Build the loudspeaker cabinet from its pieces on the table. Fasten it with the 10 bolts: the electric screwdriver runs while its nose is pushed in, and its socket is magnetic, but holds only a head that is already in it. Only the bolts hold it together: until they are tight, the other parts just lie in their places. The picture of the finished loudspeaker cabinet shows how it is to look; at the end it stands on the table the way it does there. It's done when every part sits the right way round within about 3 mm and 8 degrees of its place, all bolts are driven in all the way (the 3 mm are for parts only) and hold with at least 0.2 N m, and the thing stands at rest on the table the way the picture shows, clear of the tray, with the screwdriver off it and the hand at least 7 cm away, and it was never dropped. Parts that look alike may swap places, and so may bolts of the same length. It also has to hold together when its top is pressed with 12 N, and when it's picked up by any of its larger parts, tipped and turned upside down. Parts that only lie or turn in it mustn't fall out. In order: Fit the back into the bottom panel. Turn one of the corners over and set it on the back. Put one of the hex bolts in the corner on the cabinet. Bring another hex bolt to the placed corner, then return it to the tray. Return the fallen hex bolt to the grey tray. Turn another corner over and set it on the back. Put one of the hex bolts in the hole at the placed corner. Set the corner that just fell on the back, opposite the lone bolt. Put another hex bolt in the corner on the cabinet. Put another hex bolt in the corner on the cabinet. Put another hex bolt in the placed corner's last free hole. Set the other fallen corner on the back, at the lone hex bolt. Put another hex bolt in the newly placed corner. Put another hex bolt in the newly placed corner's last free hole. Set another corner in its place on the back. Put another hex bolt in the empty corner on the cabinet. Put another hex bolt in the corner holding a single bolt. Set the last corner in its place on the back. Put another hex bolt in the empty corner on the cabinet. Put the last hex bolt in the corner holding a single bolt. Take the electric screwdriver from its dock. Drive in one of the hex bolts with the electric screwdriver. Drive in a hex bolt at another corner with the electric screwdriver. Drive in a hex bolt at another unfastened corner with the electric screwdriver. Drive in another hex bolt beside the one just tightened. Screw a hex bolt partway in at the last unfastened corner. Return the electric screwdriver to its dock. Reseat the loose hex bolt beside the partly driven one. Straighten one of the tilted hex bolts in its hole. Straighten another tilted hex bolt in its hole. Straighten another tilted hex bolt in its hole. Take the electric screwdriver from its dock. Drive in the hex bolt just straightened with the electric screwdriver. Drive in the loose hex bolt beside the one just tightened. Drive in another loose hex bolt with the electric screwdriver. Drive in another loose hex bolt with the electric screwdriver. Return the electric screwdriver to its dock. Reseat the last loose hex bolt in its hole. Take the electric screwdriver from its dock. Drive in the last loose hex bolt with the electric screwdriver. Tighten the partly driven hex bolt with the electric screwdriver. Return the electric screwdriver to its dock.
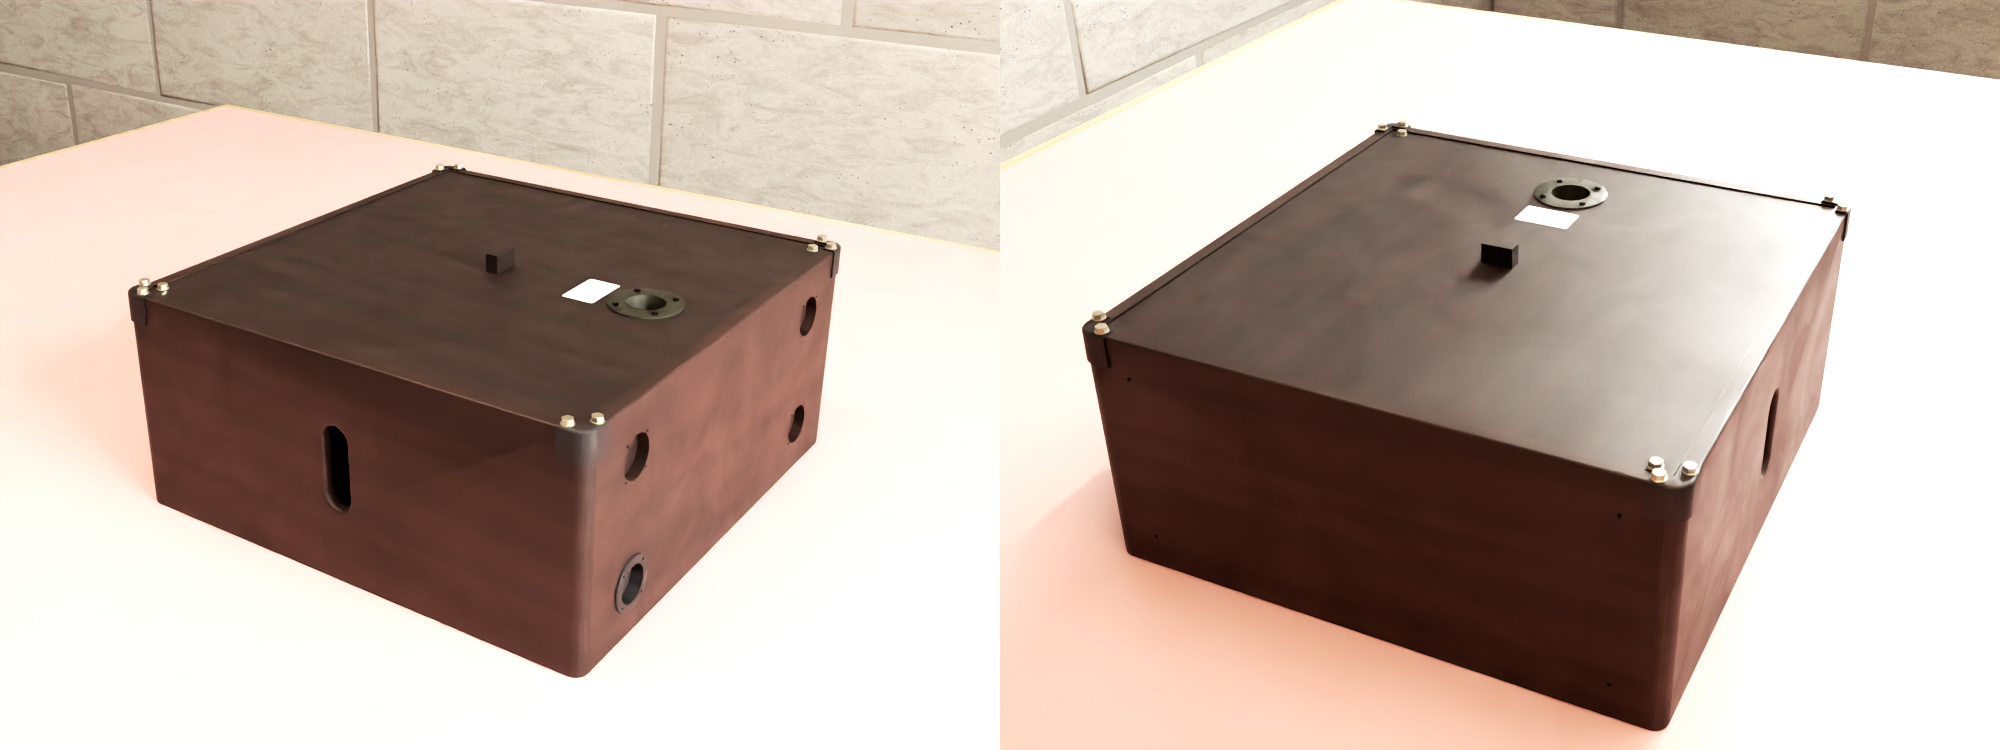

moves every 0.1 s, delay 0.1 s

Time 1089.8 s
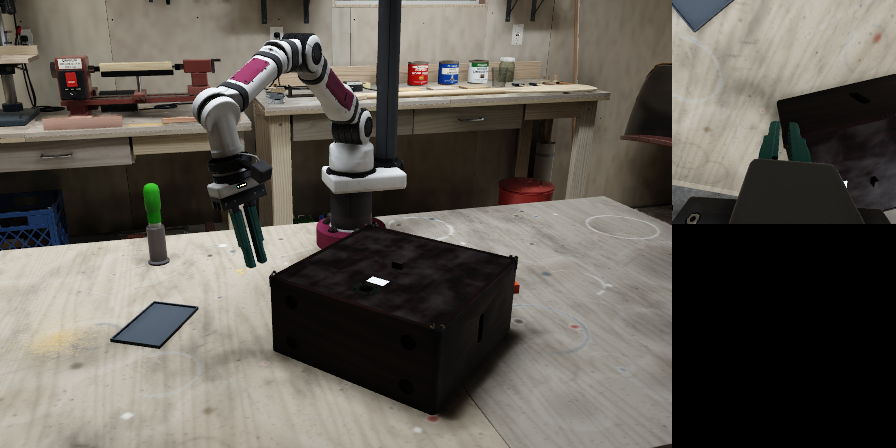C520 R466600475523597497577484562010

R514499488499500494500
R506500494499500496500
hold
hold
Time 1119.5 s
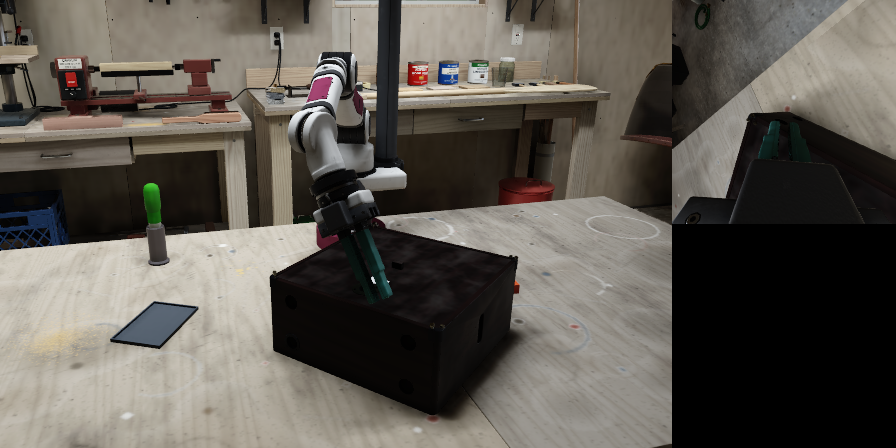C520 R514595436539583460416550522010

R528505484477472505500
R526505486478475505500
R521504489481479504500
R515503492487485502500
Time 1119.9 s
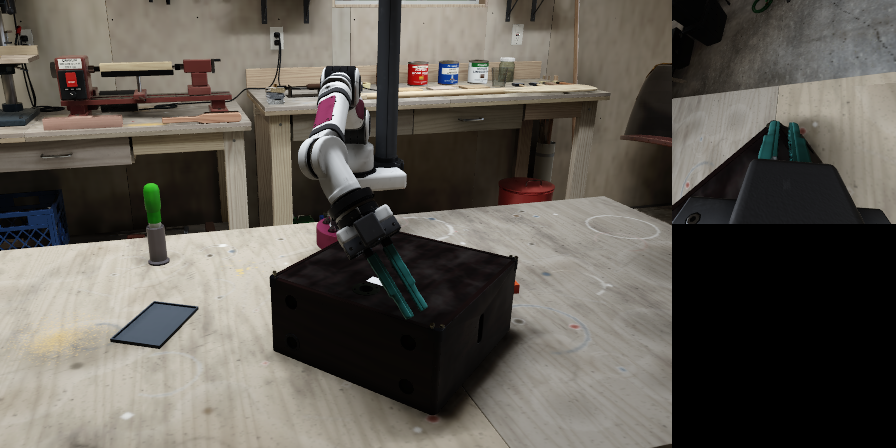C520 R526597430551572454414542470010

R508501495492492501500
R503500498496497501500
R501500499
hold
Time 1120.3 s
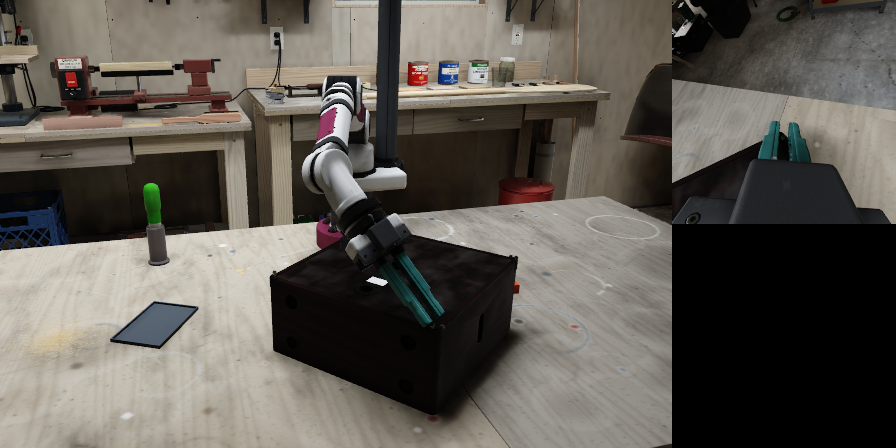C520 R530598427556568453419534452010

hold
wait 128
R500500500500499501500
R501500500502499503500
R501501500504499505500
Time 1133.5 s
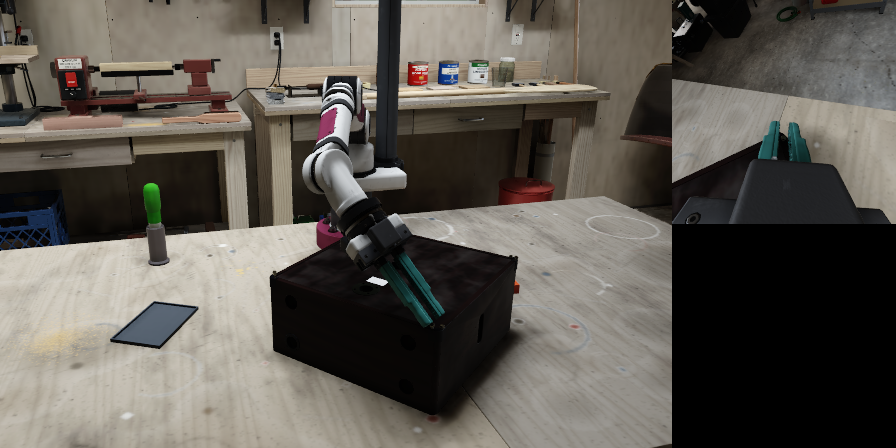C520 R530598427556568453419534452010

R501503500505499506500
R501504500505499506500
R501504501503500505500
R500503501
